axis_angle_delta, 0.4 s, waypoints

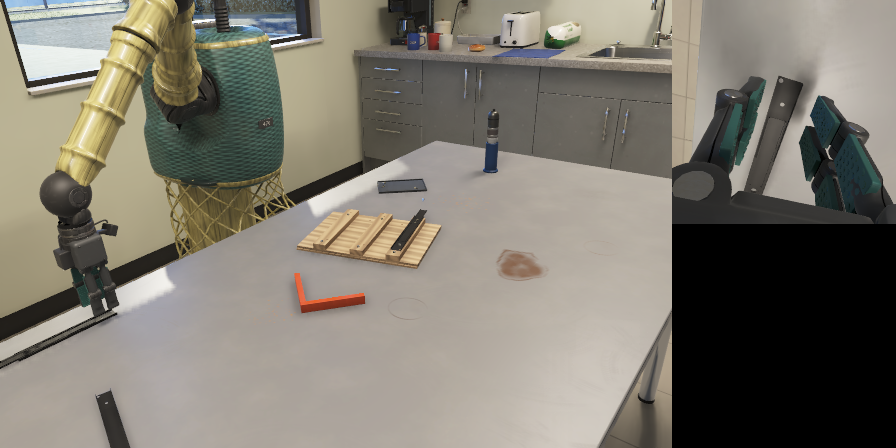R 506 -764 807, 0 1 -100, 100 -2 0, 43. Base. Camera 1506 -1123 1374, -61 67 -42, 75 65 -6

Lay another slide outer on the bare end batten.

position: -0.1 -0.7 -1.7; rotation: -0.53 0.15 -0.84 1.2
base: 0.0 0.0 0.0
